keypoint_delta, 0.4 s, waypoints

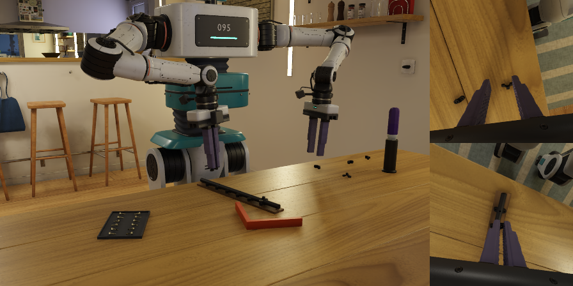R -5 301 1151, 10 99 -1, 69 -6 72, 7. L 349 309 1352, -7 100 -1, -41 -2 91, 41. Base. Camera 379, 0 20 98, 100 0 0

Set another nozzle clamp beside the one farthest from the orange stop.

R501530506481500509474503496 L499537515515501500520498502 B500500500
